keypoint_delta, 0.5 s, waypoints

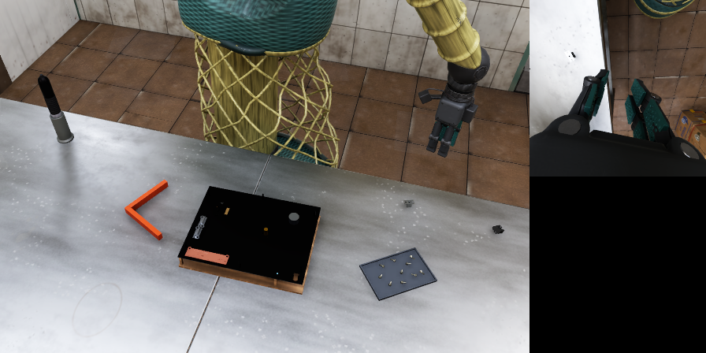R 445 869 939, 0 100 -1, 59 1 81, 40. Base. Camera 1762, 0 73 69, 100 0 0

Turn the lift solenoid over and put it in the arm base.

R408537443496499499496501499 B500500500
